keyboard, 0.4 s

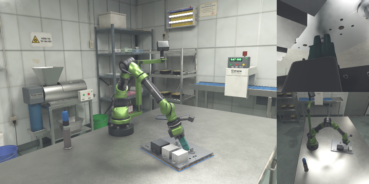R 228 459 968, 42 91 -9, 18 2 98, 6. Camera 1259, 0 18 98, 100 2 0

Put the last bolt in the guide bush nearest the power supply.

> d2 f3 x6
